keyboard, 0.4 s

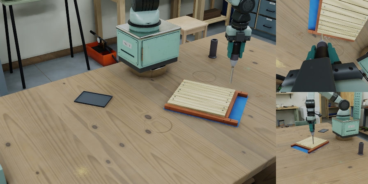R 421 576 1319, 0 100 1, -100 0 4, 36. Camera 778, 0 50 87, 100 0 0

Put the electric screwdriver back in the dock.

> d1 r30 w81 e6 x10
